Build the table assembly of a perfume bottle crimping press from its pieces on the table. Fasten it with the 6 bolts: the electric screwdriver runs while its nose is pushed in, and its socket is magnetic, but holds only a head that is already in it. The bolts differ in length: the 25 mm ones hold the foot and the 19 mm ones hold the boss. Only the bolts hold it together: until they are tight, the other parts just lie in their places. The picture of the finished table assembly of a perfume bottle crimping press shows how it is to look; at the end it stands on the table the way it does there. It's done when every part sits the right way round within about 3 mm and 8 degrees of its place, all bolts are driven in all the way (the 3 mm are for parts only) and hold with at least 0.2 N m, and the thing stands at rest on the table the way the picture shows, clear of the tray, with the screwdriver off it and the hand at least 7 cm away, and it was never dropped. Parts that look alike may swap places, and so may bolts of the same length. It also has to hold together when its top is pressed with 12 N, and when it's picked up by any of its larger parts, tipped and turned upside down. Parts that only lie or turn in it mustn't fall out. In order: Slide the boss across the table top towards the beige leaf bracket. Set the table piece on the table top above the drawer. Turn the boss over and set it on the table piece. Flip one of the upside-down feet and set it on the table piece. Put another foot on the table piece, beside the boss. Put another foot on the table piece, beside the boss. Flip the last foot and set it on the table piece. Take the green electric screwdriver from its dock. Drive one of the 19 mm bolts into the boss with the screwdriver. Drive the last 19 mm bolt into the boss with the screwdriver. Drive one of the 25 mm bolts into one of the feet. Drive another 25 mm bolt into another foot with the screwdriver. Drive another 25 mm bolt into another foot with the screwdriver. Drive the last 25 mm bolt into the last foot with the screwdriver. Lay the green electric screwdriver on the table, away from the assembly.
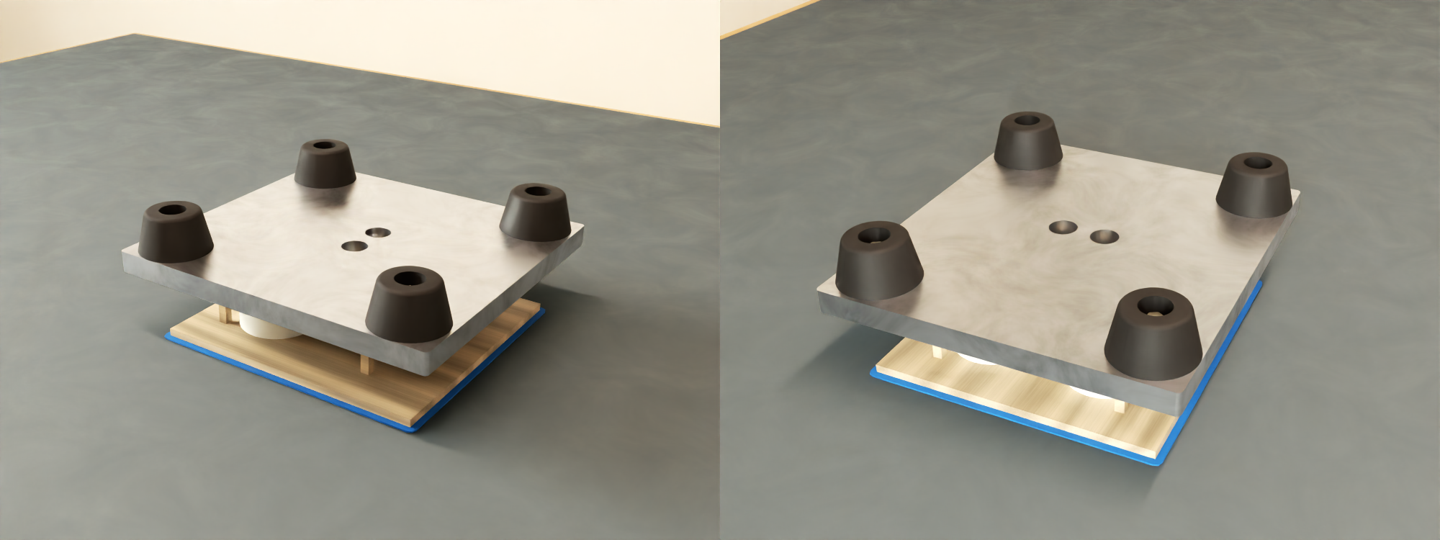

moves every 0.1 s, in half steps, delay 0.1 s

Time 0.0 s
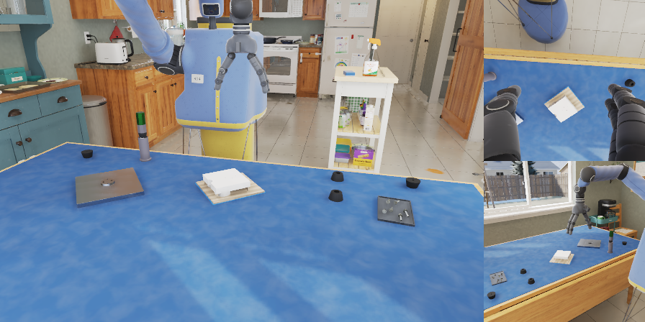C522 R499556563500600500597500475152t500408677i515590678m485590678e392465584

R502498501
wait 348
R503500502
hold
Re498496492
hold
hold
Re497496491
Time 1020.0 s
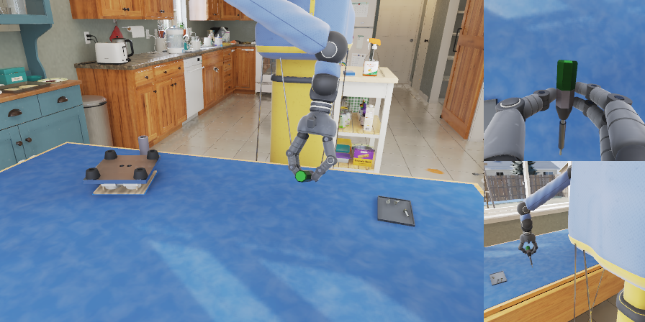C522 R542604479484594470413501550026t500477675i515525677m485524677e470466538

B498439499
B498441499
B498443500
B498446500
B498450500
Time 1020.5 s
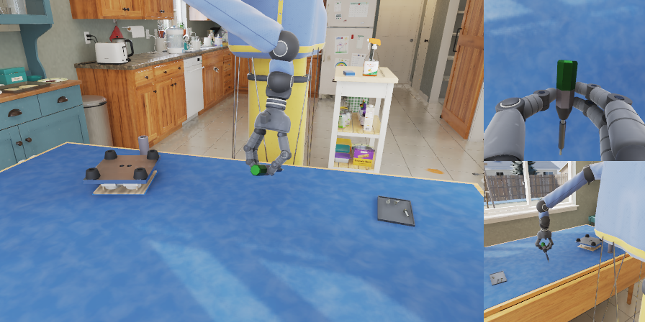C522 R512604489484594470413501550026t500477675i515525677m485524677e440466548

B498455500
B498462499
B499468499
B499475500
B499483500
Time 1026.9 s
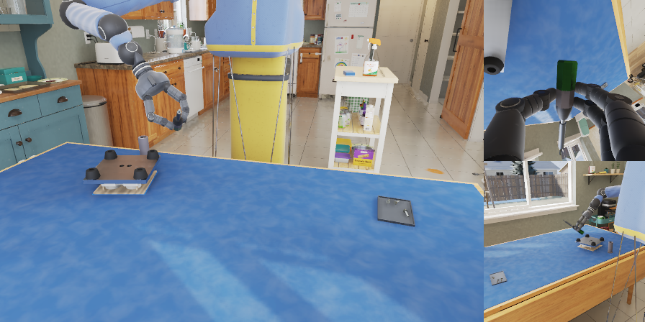C522 R444575520558575469581453537026t500477675i515525677m485524677e329493634

R467480523519540469500
R467482523520538468500
R465482519519538465500
R464480521519538465500
R465478522521536466500
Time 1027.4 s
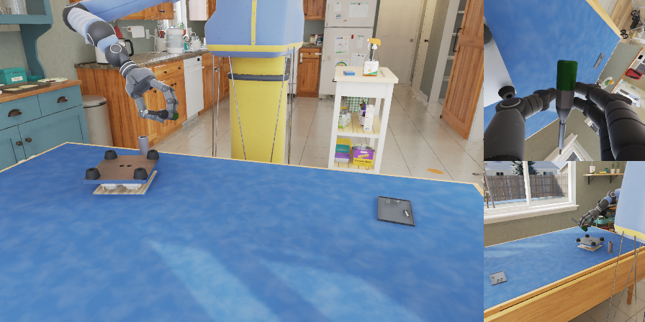C522 R434570525565563458568427496026t500477675i515525677m485524677e322496655

R465478522519536465500
R465480522519536465500
R463482525521534463500e484496572
R464480524519534462500
R462482523519532462500
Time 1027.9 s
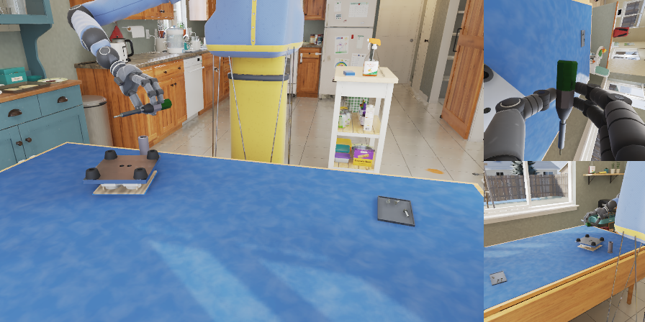C522 R424565531568551448534414462026t500476675i515525677m485524677e318496674

R461484524519532462500
R463486525518532459500
R463486525518530459500
R460488526517530458500
R460488526517528458500
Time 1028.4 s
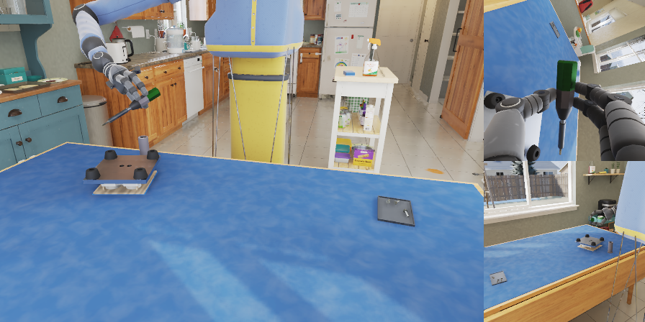C522 R413561536567536436488419442026t500476675i515525677m485524677e316495691

R462492527518528456500
R461494524516526455500
R459498525515526454500e500492542
R457502527515524454500
R457508527513522453500
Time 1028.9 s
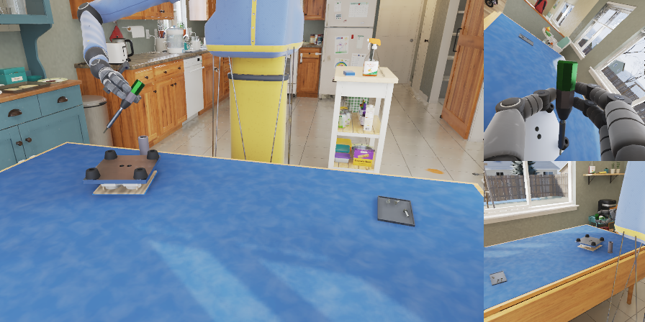C522 R401560543562521424444444439026t500476675i515525677m485524677e316492704

R457512527512522450500
R455514527512522450500
R457514527511520452500
R459516525509518452500
R464518521507514458500
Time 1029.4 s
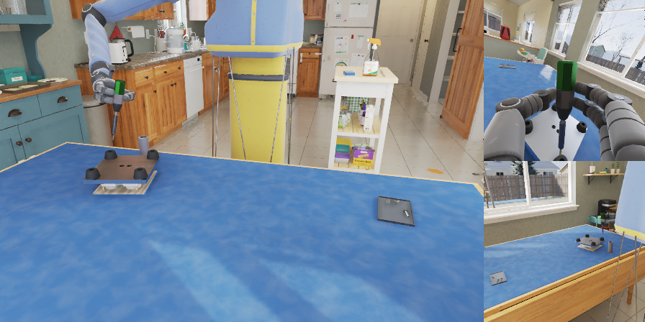C522 R388563549552506415416484448026t500477675i515525677m485524677e318495711

R479526512503508475500
R492526504501504491500
R502514501499502497500
hold
hold
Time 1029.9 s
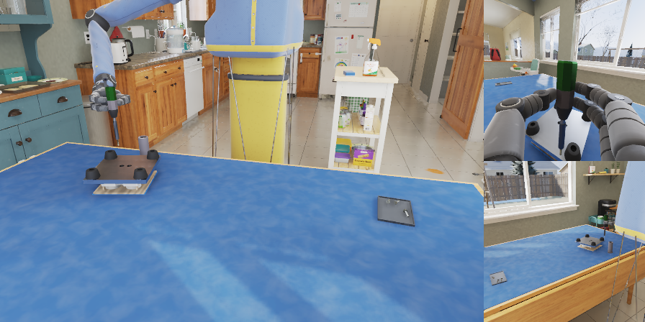C522 R383569551548499412412500452026t500477675i515525677m485524677e319500712

hold
hold
hold
hold
hold
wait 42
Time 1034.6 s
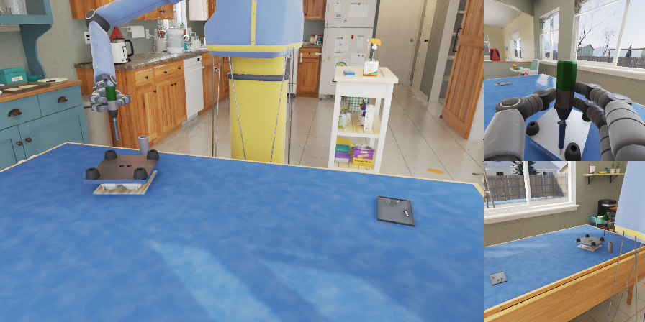C522 R383569551548499412412500452026t500477675i515525677m485524677e319500712

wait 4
R501498498
R499498494
R497496493
R497496493
R498498492
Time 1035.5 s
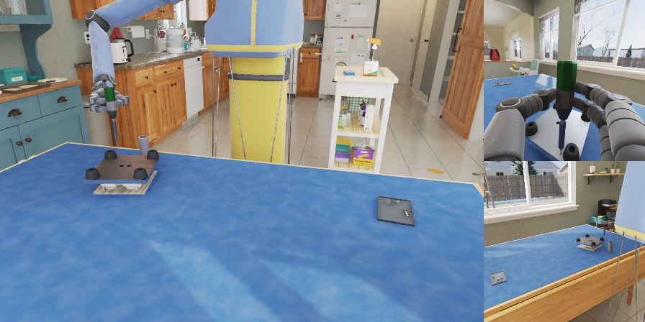C522 R382569550548499412412500452026t500477675i515525677m485524677e319501711

R498498492
R497498491
R496496492e500500490
R496496492
R497496491
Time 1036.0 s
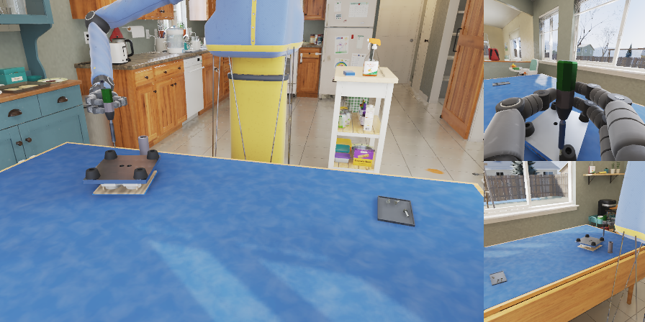C522 R381569547548499412412500452026t500477675i515525677m485524677e320501709

R498498492
R497496493
R496498492
R497498491
R497498491
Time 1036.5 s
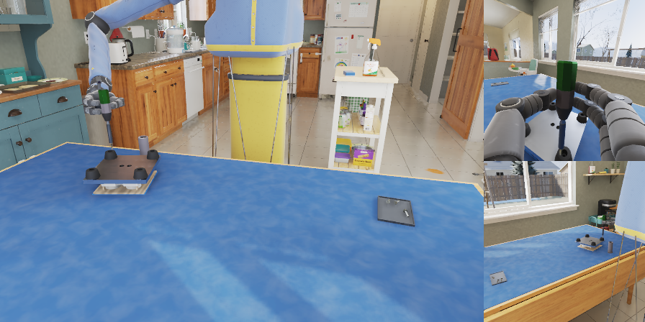C522 R379570544548499412412500452026t500477675i515525677m485524677e320503708

R497498493
R498498496
R499502497
R501504498
R502506501
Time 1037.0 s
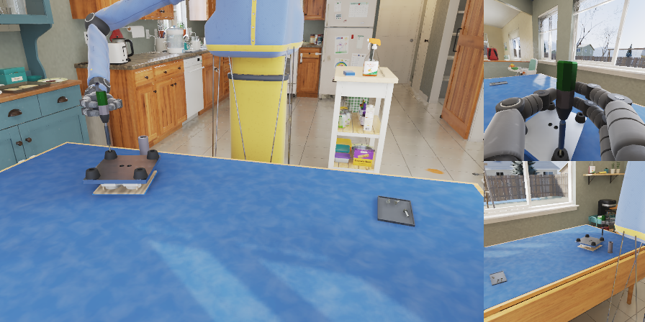C522 R378571543548499412412500452026t500477675i515525677m485524677e320504707

R502504501
hold
hold
R503496502
hold
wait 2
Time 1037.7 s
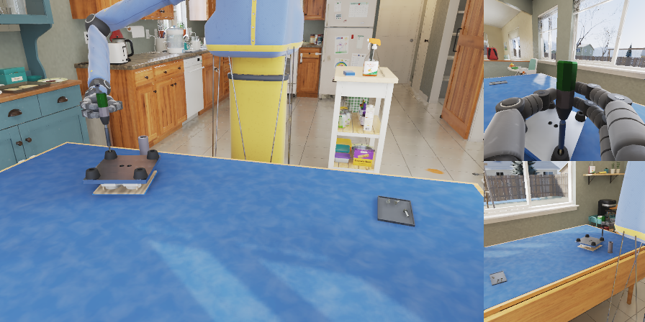C522 R378573543548499412412500452026t500477675i515525677m485524677e321505707

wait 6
R503498499
R503500499
R504500501
R503502502
R503502502
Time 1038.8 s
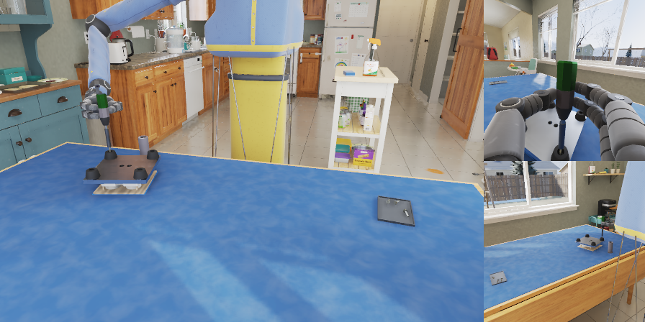C522 R378574543548499412412500452026t500477675i515525677m485524677e321506707

R502502501
R502500501
R503500502
R503502502
R503506502
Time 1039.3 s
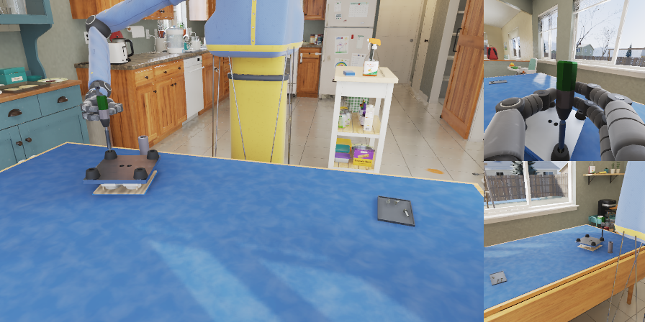C522 R378575543548499412412500452026t500477675i515525677m485524677e321507706

R503508502
R502508501
R502506501
R502504501
R502504501
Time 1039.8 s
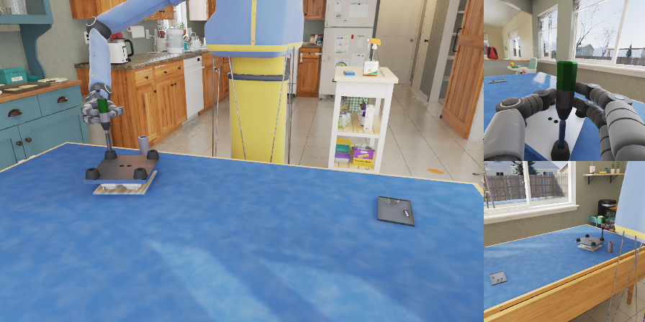C522 R378578543548499412412500452026t500477675i515525677m485524677e322508706

R503502502
R503502502
R503502502
R502496501
hold
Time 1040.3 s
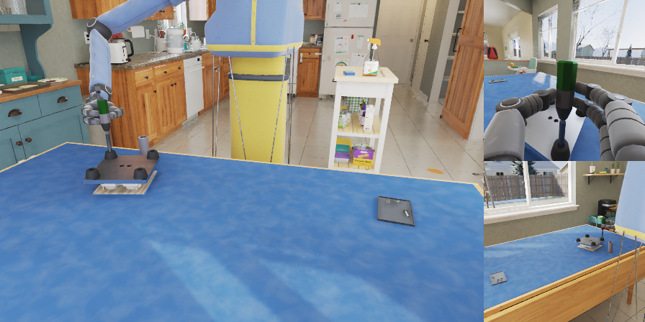C522 R378578543548499412412500452026t500477675i515525677m485524677e322509706

hold
hold
R503496502
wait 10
R503500502
R503502502
R504504501
R503504499
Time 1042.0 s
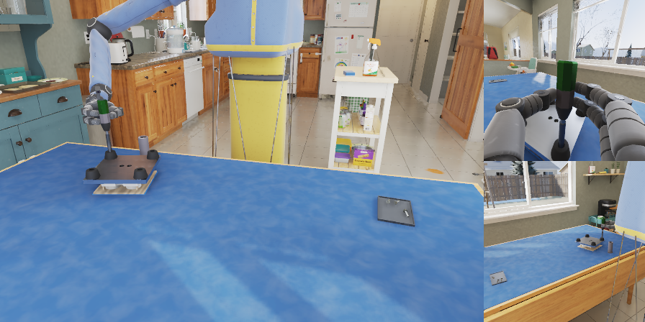C522 R378579543548499412412500452026t500477675i515525677m485524677e322509706

R502504501
R502504501
R503504502
hold
R502504504
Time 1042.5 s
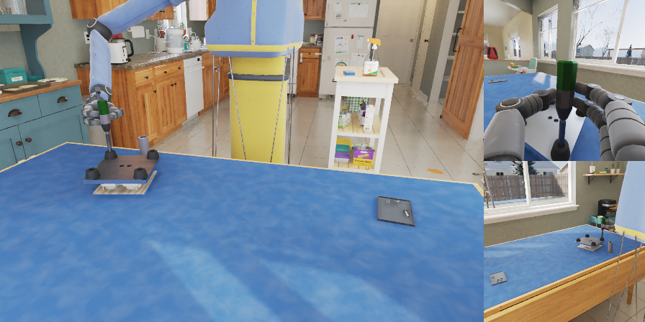C522 R378579543548499412412500452026t500477675i515525677m485524677e323510705

R502504501
R502506501
hold
hold
hold
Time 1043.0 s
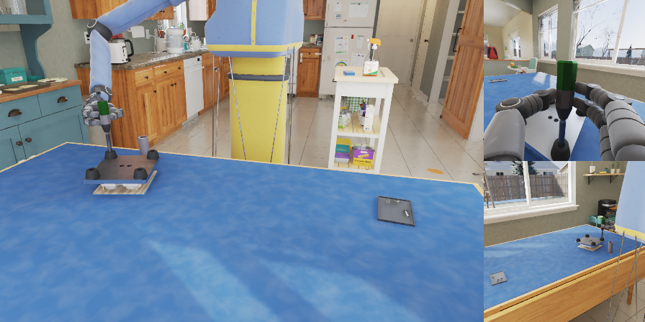C522 R378579543548499412412500452026t500477675i515525677m485524677e323510705

hold
hold
hold
hold
hold
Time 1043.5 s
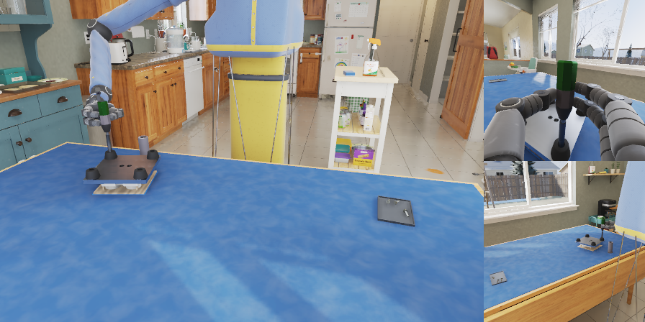C522 R378580543548499412412500452026t500477675i515525677m485524677e323510705

hold
hold
hold
hold
R503504502
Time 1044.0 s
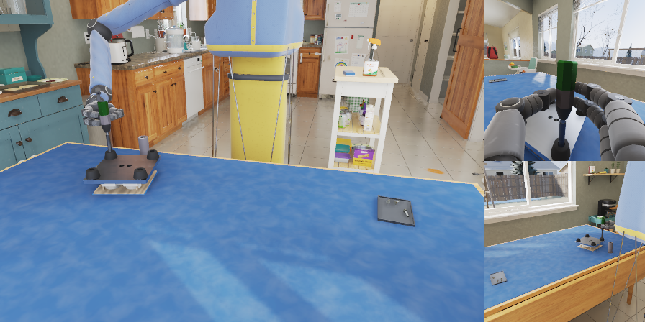C522 R378580543548499412412500452026t500477675i515525677m485524677e323510705

hold
R501504503
hold
hold
R501504503
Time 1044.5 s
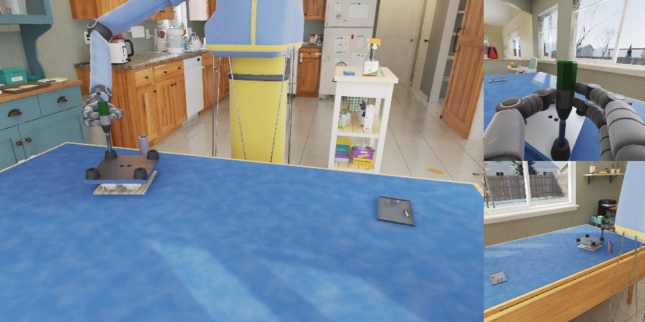C522 R378580543548499412412500452026t500477675i515525677m485524677e323510705

hold
hold
hold
R503502502
hold
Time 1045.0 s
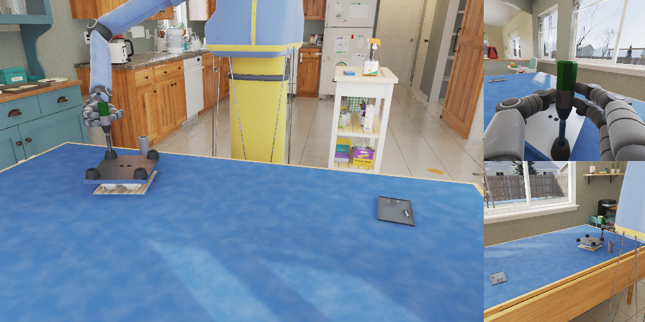C522 R378580543548499412412500452026t500477675i515525677m485524677e323511705

R501504503
hold
hold
hold
R502504504
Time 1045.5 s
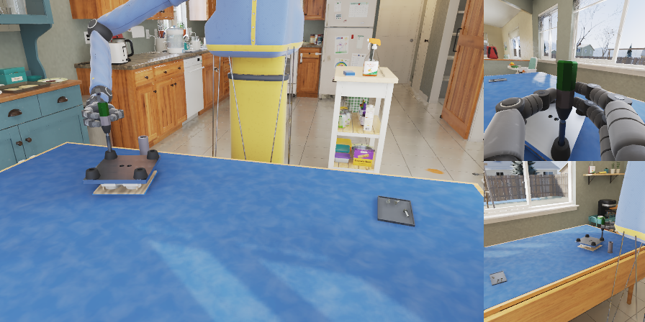C522 R378580543548499412412500452026t500477675i515525677m485524677e323511705

Rm500478492
Rt500523491i500476490m500477491
R501504503t500524490
hold
Rt500525489m500479492
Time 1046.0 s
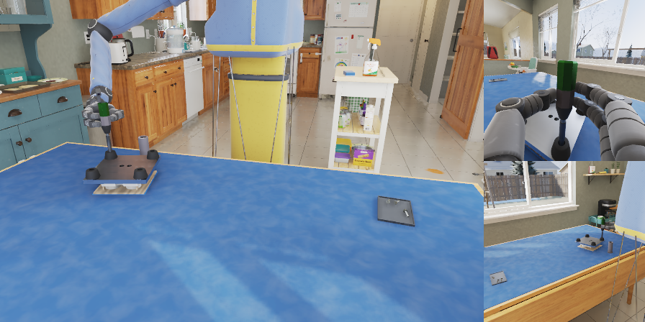C522 R378581543548499412412500452026t500477675i515525677m485524677e323511705

R501504503
hold
hold
R502504504
hold
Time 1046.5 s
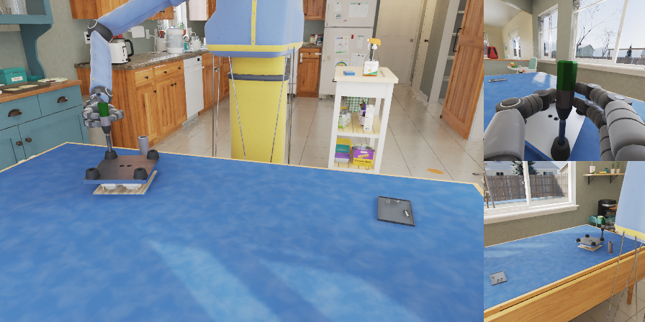C522 R378581543548499412412500452026t500477675i515525677m485524677e323511705

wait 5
R501498503
R501496503t500518493i500484495m500485495
Rt500505499i500495499m500496499
Rt500499500i500501500m500501500
Rt500498500i500502500m500502500
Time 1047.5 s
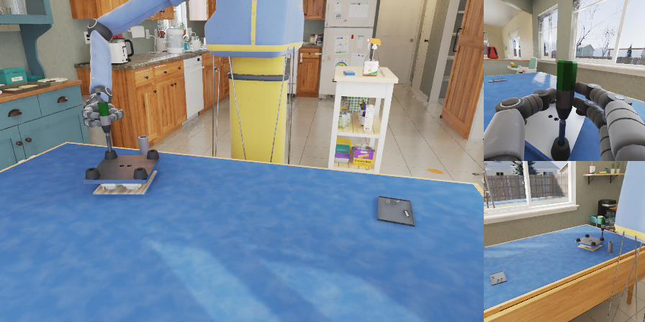C522 R378580543548499412412500452027t500475675i515525677m485525677e323511705

Rt500497500i500503500m500503500
hold
hold
Rt500498500m500501500
Rt500496500i500502500m500503500
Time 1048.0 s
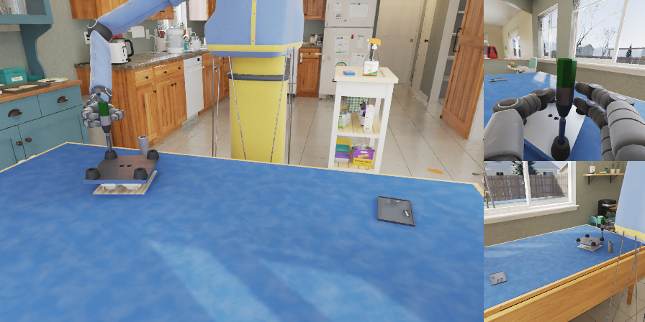C522 R378581543548499412412500452034t500472676i515529677m485528678e323511706

R504496498500496500500
R505496496500492500500t500497501i500502501
R505496493498492499500t500498501i500502501
R505496493498492499500
hold
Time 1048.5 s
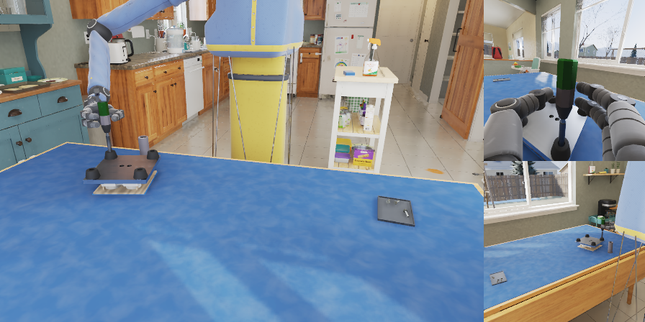C522 R379581542552498415415500448041t500468676i515531678m485531678e323511704

hold
hold
hold
hold
hold
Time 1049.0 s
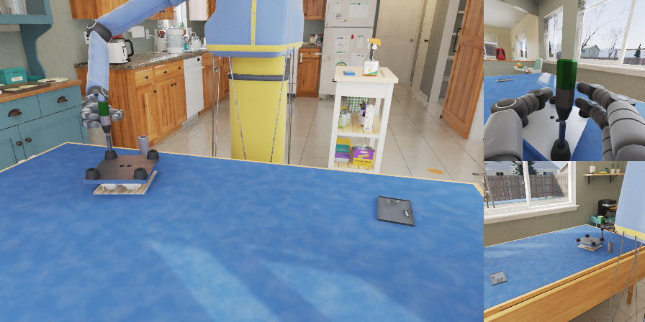C522 R379581542553498415415500447041t500467677i515531678m485531678e323511703

hold
hold
hold
hold
hold
